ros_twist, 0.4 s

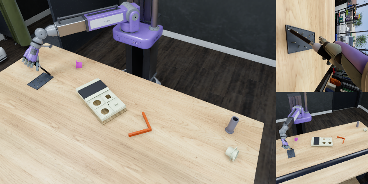R 744 -375 97, 24 -53 -81, 85 53 -9, 0, tips 64 96 79, 21 45 87, 5 36 82, -11 35 78, -28 38 73. Base. Camera 1426 809 1021, -62 -33 -71, -48 88 1

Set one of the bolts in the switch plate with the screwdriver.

twist: {linear: {x: 0.018, y: -0.042, z: -0.088}, angular: {x: 0.57, y: 0.25, z: 0.00}}
gripper: {position: 0.000}
thumb: {thumb_x: 0.000, thumb_y: 0.000, thumb_z: 0.000}
index: {index_x: 0.000, index_y: 0.000, index_z: 0.000}
middle: {middle_x: 0.000, middle_y: 0.000, middle_z: 0.000}
ring: {ring_x: 0.000, ring_y: 0.000, ring_z: 0.000}
little: {little_x: 0.000, little_y: 0.000, little_z: 0.000}
cmd_vel: {linear: {x: 0.000, y: 0.000}, angular: {z: 0.000}}
